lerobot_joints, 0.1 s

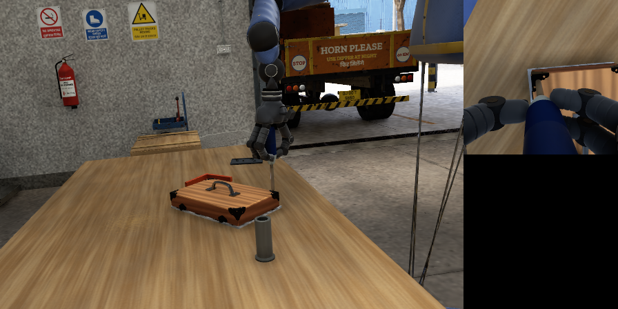R joints 83 10 -111 103 -69 -14 135, 622 108 922, 5 2 -100, 69 72 5, 19, tips 0 -22 157, 15 18 160, -15 22 160. Torso joints 904. Base. Camera 542 1303 1222, 16 -96 -23, -99 -15 -8
{"j1.pos": 83.2, "j2.pos": 10.1, "j3.pos": -110.5, "j4.pos": 102.6, "j5.pos": -69.0, "j6.pos": -14.5, "j7.pos": 135.1, "grip.pos": 13, "thumb_x.pos": 0.0, "thumb_y.pos": -22.1, "thumb_z.pos": 157.4, "index_x.pos": 15.2, "index_y.pos": 18.3, "index_z.pos": 159.5, "middle_x.pos": -15.2, "middle_y.pos": 21.6, "middle_z.pos": 159.6, "t1.pos": 903.7, "forward.pos": 0.0, "left.pos": 0.0, "turn_left.pos": 0.0}

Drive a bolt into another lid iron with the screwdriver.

{"j1.pos": 83.2, "j2.pos": 9.9, "j3.pos": -110.5, "j4.pos": 102.6, "j5.pos": -69.0, "j6.pos": -14.6, "j7.pos": 135.3, "grip.pos": 3, "thumb_x.pos": 0.0, "thumb_y.pos": -8.0, "thumb_z.pos": 150.3, "index_x.pos": 15.2, "index_y.pos": 9.4, "index_z.pos": 155.7, "middle_x.pos": -15.2, "middle_y.pos": 5.6, "middle_z.pos": 150.8, "t1.pos": 903.9, "forward.pos": 0.0, "left.pos": 0.0, "turn_left.pos": 0.0}
